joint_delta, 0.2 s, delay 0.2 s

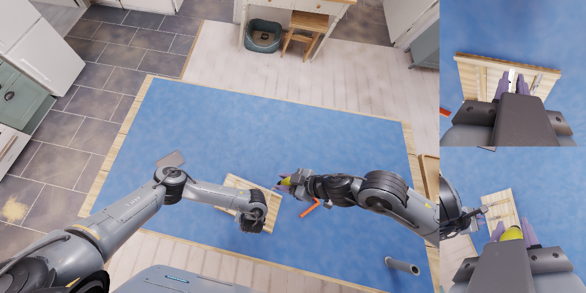R joints 70 72 -92 130 -49 -7 65, 362 -193 303, 14 48 -87, 96 -28 0, 37. L joints 41 -6 -98 80 -79 -48 -17, 203 -104 89, 0 0 -100, 19 98 0, 19. Torso joints 744. Base. Camera 215 12 931, 35 8 -93, 21 -98 0

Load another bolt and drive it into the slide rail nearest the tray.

R506422508518484431613463 L580579429589576561447503
